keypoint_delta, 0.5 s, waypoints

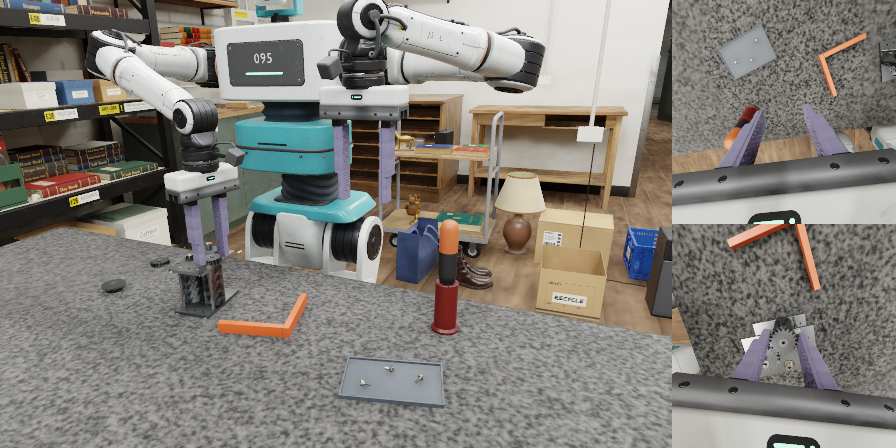R -249 338 839, -1 100 0, -63 -1 -78, 43. L 40 198 734, 0 100 0, -89 0 46, 60. Base. Camera 451, -1 32 95, 100 3 0

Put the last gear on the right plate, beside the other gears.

R500501500510499512491499489 L500500500500500500500500500 B500500500
